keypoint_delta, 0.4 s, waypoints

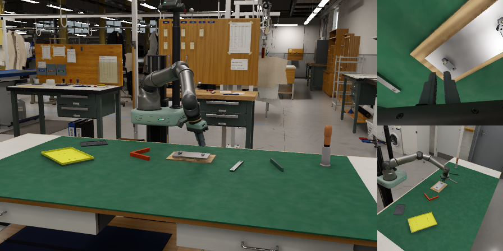R 70 446 1783, 28 95 16, -62 5 78, 11. Base. Camera 532, 0 20 98, 100 -1 0

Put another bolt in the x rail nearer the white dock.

R484498488551472463545494450
